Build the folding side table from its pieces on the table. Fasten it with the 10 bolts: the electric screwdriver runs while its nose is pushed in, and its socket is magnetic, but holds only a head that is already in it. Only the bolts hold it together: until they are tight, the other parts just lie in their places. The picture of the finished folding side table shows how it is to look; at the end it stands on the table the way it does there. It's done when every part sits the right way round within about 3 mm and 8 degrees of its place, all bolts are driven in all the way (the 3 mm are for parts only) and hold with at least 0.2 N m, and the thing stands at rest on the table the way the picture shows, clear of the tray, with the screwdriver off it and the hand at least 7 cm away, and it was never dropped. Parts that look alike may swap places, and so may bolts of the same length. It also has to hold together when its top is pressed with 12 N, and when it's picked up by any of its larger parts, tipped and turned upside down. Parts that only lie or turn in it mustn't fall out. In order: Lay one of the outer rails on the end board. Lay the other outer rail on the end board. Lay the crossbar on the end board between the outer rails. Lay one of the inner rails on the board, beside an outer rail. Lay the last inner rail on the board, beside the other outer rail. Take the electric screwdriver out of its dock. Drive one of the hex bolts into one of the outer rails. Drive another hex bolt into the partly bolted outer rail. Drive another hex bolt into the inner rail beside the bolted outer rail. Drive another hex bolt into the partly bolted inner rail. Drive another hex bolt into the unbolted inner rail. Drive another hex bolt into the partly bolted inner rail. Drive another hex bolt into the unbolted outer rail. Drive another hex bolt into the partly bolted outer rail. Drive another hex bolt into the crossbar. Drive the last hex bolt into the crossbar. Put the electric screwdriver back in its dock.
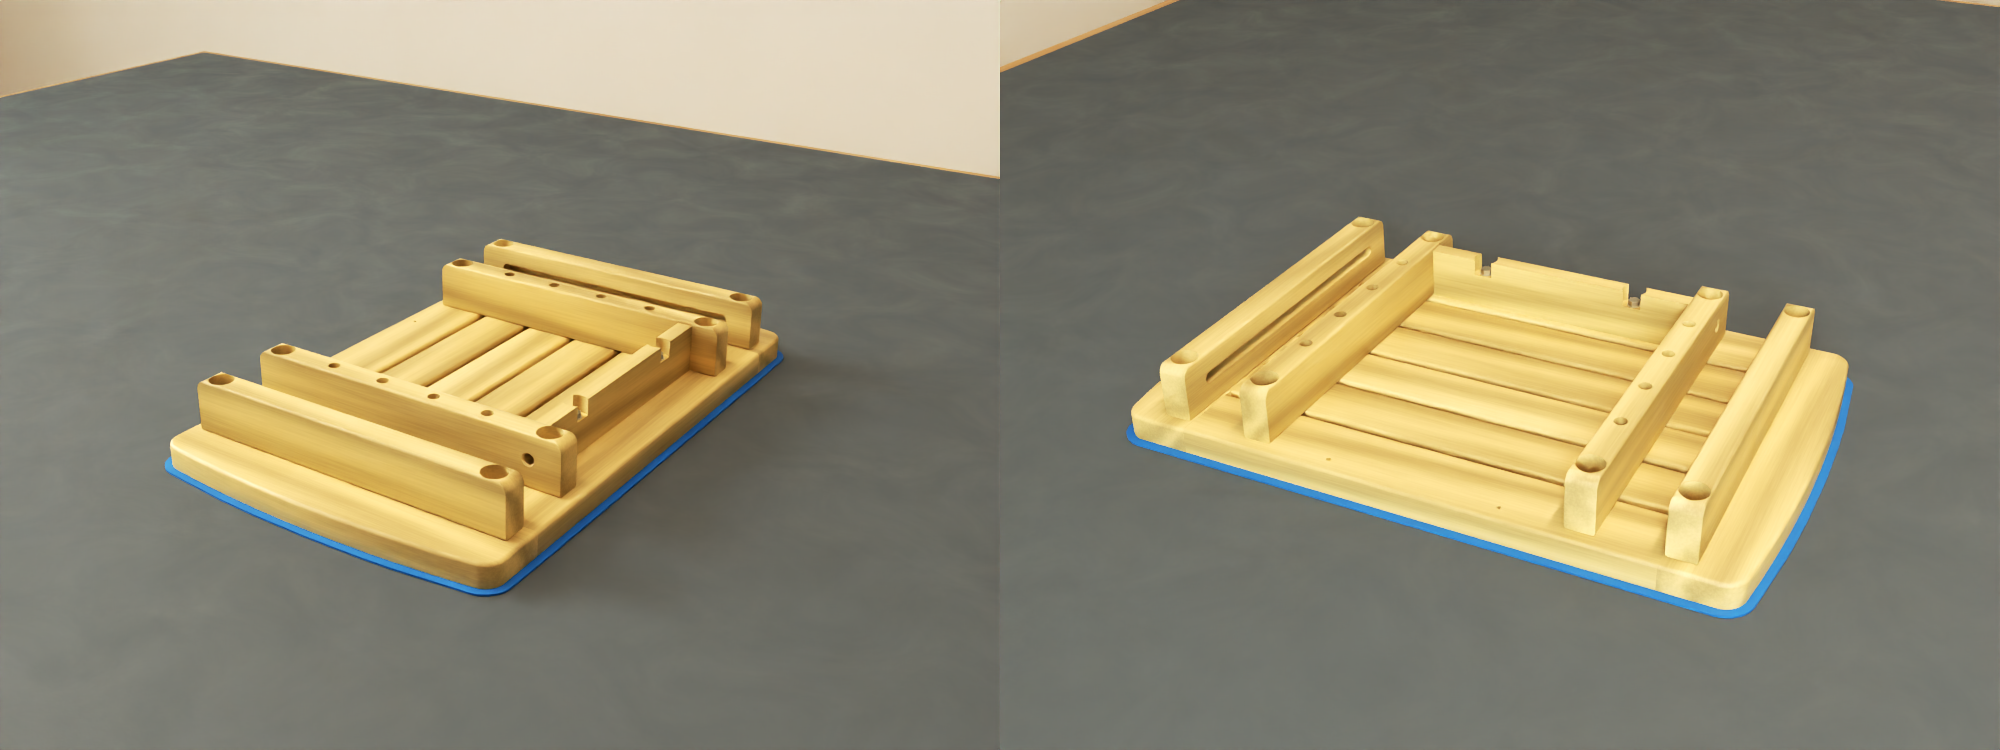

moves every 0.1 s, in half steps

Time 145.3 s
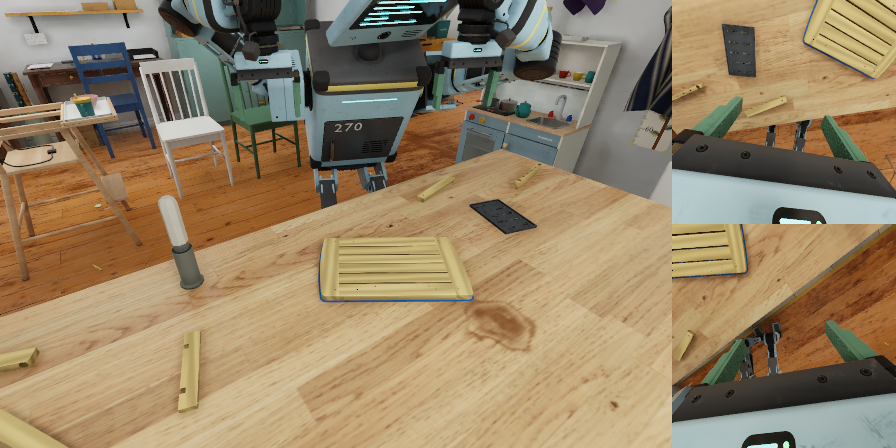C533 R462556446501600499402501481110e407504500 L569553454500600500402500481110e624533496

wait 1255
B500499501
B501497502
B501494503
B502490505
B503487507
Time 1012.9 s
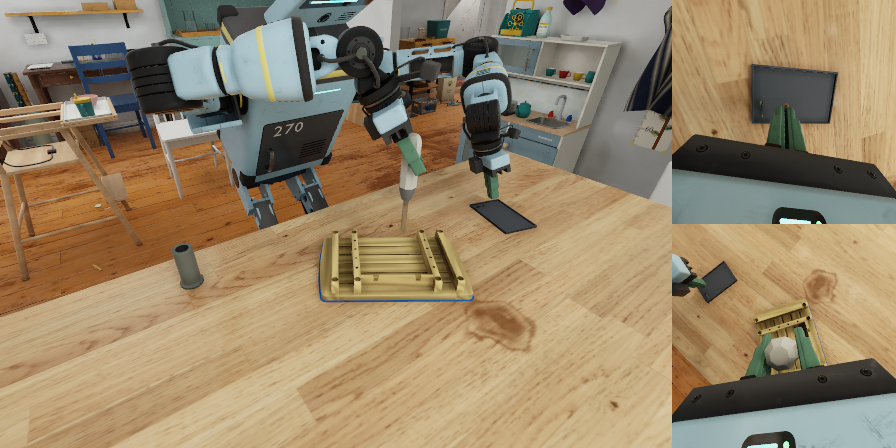C533 R539563398552585496493500400030e432527399 L602612457533594493515488402002e602539534

R579460542 L475484462498516468500
R579460542e582476536 L475486462498514468500
R580460543 L475486462495514468500e482484450
R580462543 L476482464495514468500
R580460540 L476480464496514469500
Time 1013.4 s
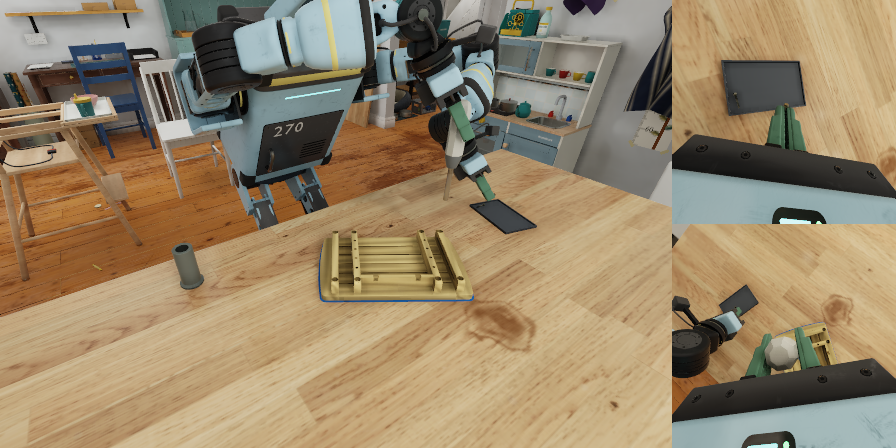C533 R561553410552586497493500400030e455521410 L595608447559579484496483402002e597535520

R579466539 L475486465496514469500
R575472538 L476484464496516466500
R562488534 L476484467498516468500
R540506522 L475482465496514469500
R517520508499500499500 L472482463496514469500
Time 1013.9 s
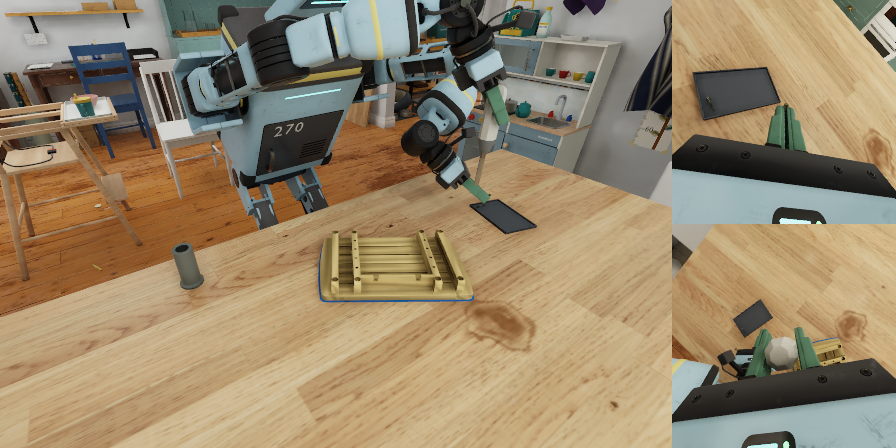C533 R578550418552585496493500400030e474521424 L588603437577557472477484404002e590534506

R503524500 L471482461496514466500
R497518500e494502494 L472482463496514466500
R499508501 L472482463496516469500
L472482463496516469500
L472480463496514469500
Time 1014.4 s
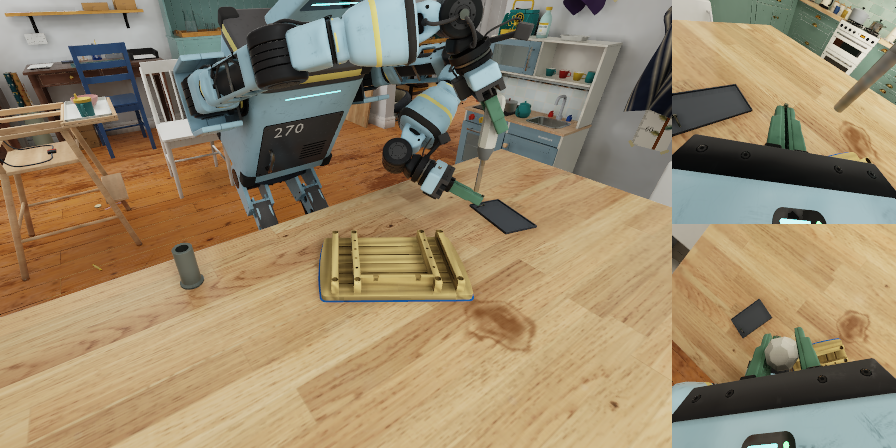C533 R578553419552585496493500400030e474523424 L581598427586531459460490409002e579534493

L471484464498514468500
L471484467496514469500
L474486472497512475500
L481490479498508482500
L488492486498506487500
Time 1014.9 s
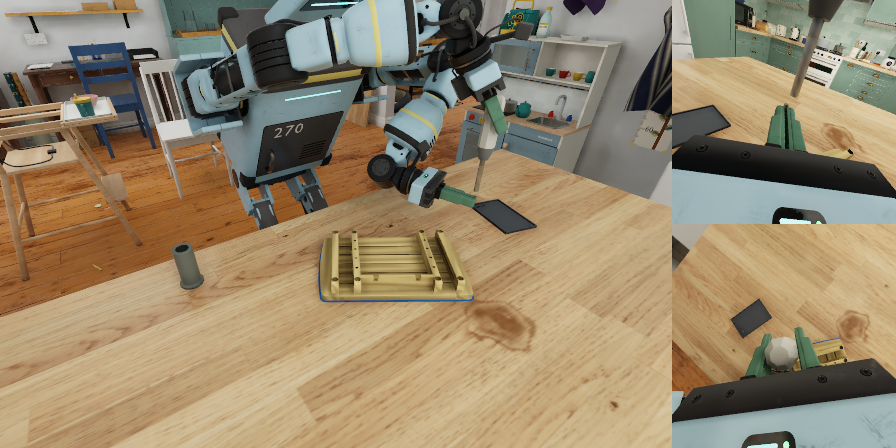C533 R577553418552585496493500400030e474522424 L574595419586509449449499414002e569536484

L493496493498504493500
L497498497
hold
hold
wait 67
R499502501
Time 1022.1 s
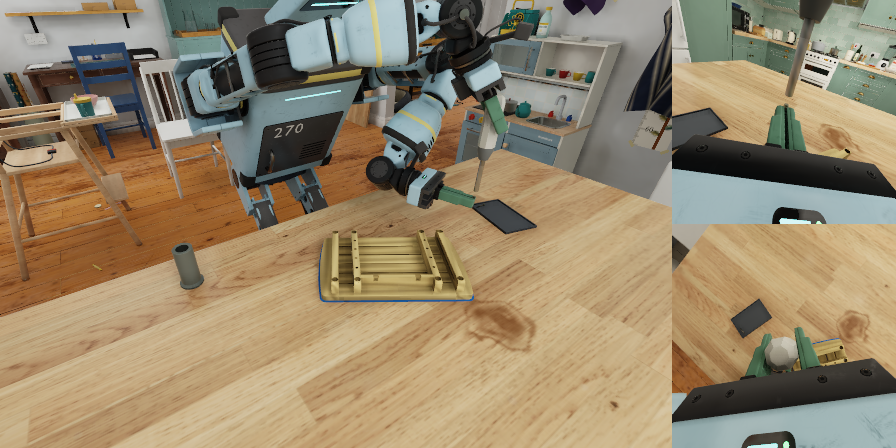C533 R578553418552585496493500400030e473523423 L573594418585507448448500415002e568536483

R497506500
R497508500
R499508501 L500498500
R500506500
R500504500
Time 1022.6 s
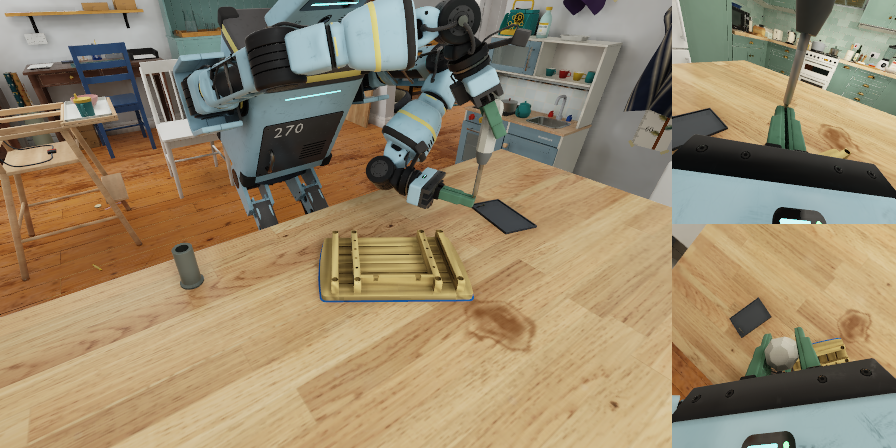C533 R577556419552585496493500400030e473523422 L574594418585507448448500415002e568536483

R499504501
R499504501
R499502499
hold
L500498500
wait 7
R500504500
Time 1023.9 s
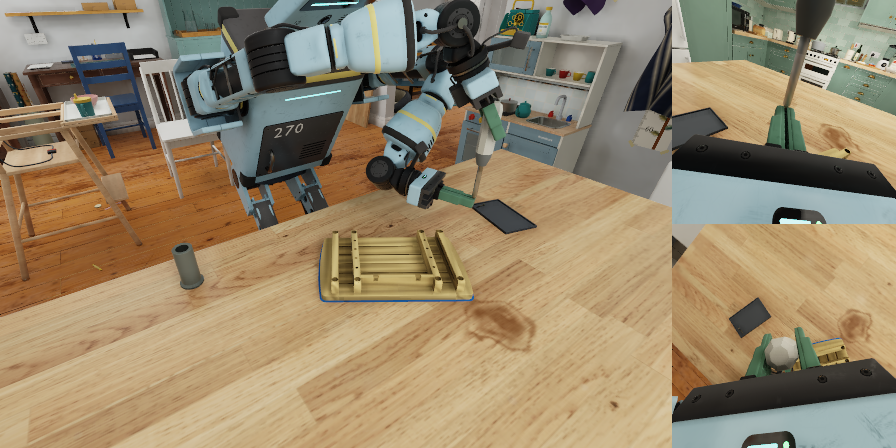C533 R577557418552585496493500400030e473524422 L573594418585507448448500415002e568536483

R500510500
R500514500
R500516500
hold
hold
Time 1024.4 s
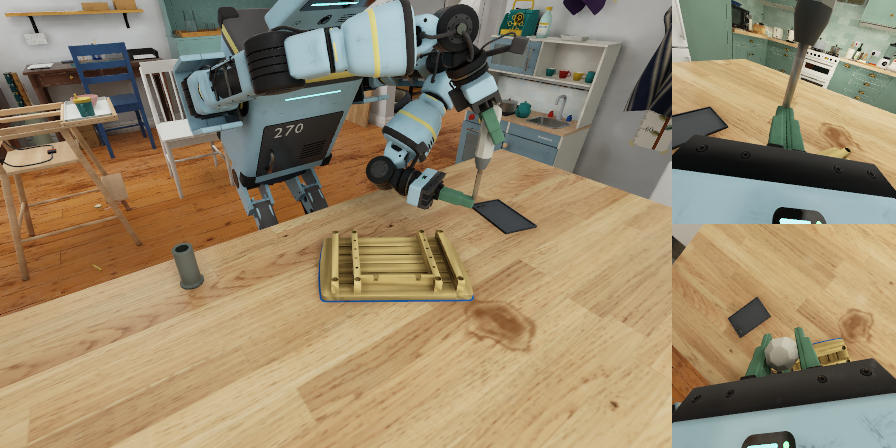C533 R577558418552585496493500400030e472525421 L573595418585508448448500415000e568536483

R500500500
R500494500
hold
R501498501
hold
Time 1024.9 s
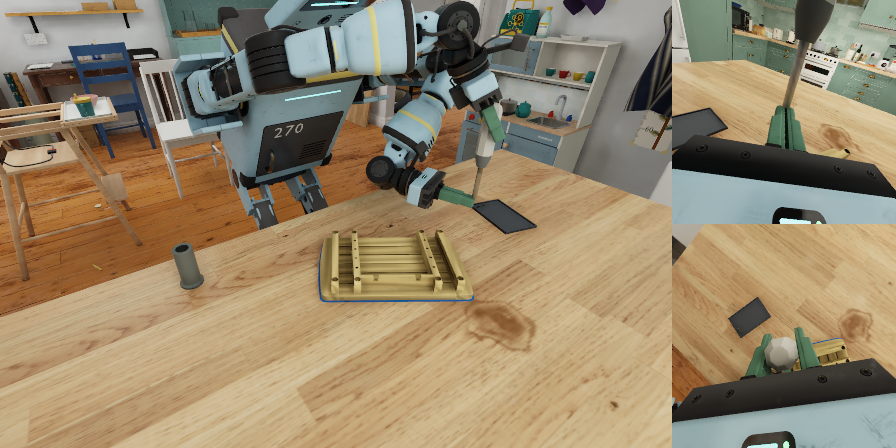C533 R577557418552585496493500400030e473525422 L574594418585507448448500415002e568536483

R500500500
hold
hold
hold
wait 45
L500500500500500500514
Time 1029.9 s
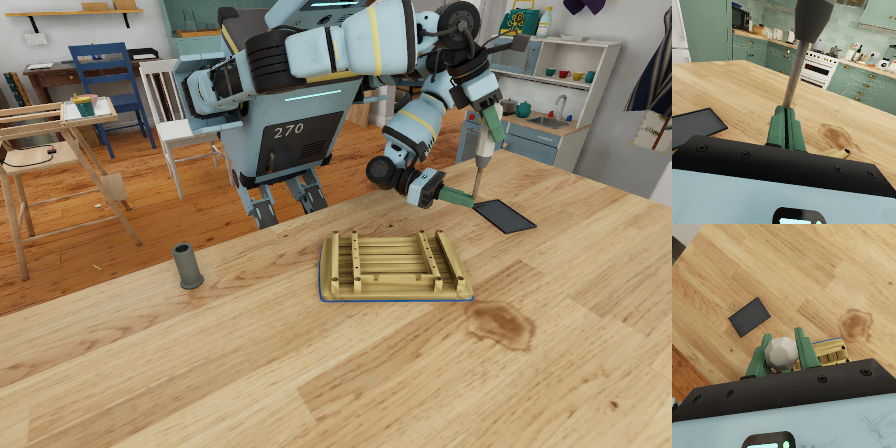C533 R577557418552585496493500400030e473525422 L574594418585507448448500415002e568536483

R500496500 L500500500500500500508
hold
hold
L496500502
L487498507
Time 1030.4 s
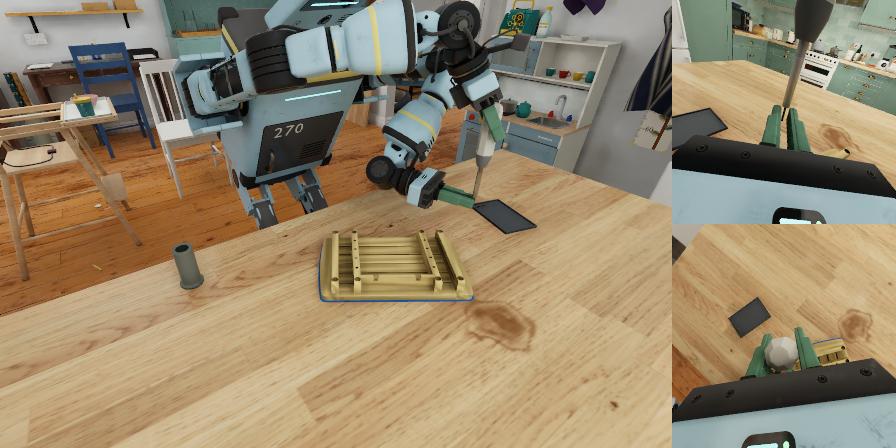C533 R577557418552585496493500400030e473525422 L573594418585507448448500415010e568536483

L478498518
L470500529500498506500e490490496
L474504536500494514500e490480499
R499496501e500492500 L497508535502488524500e509478511
R496496499 L521512533504484531500
